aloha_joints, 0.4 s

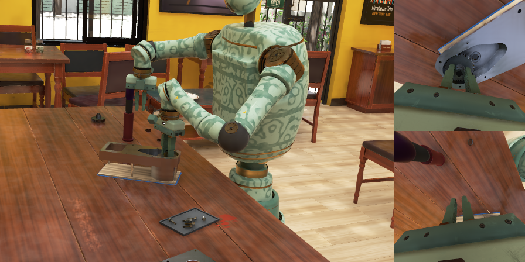R joints 79 51 -73 125 122 -121 48, 404 -203 931, 0 0 -100, -90 43 0, 13. L joints 56 26 -63 115 110 -139 -38, 399 93 850, -1 0 -100, 25 -97 0, 25. Torso joints 294. Base. Camera 1018 1610 1423, -41 -87 -29, -91 41 8
[0.982, 0.452, -1.104, 1.999, 1.918, -2.426, -0.671, 0.22, 1.383, 0.883, -1.283, 2.178, 2.124, -2.112, 0.846, 0.12, 0.294, 0.000, 0.000, 0.000]

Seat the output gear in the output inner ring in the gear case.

[0.971, 0.450, -1.102, 1.995, 1.903, -2.422, -0.680, 0.01, 1.382, 0.883, -1.282, 2.178, 2.124, -2.111, 0.844, 0.12, 0.294, 0.000, 0.000, 0.000]
